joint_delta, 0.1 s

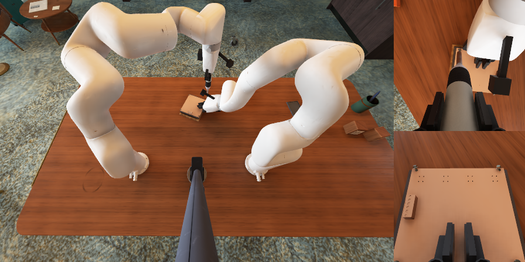R joints 12 12 22 143 130 28 -159, 413 -27 57, 31 71 -64, 92 -40 0, 10. L joints 47 17 -4 91 2 72 117, 466 -58 257, 0 -1 -100, -96 26 0, 31. Camera -100 0 786, 42 0 -91, 0 -100 0

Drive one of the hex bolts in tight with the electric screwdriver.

R501505500500501498498501 L500500500499500501500469
